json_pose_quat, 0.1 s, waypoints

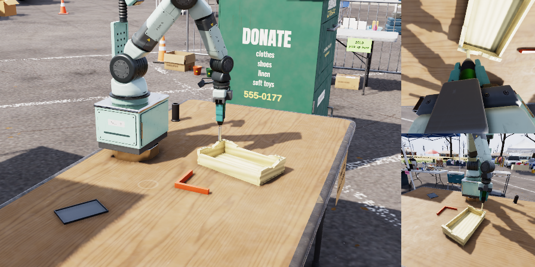R 331 135 171, 1 0 -100, 16 -99 0, 33. Camera 987 -1631 770, -37 87 -34, 92 39 2
{"arm": {"position": [0.331, 0.135, 0.171], "rotation": [0.002, 0.997, 0.079, 0.006], "gripper": 0.033}}

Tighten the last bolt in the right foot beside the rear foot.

{"arm": {"position": [0.331, 0.135, 0.168], "rotation": [-0.004, 0.997, 0.079, 0.011], "gripper": 0.000}}
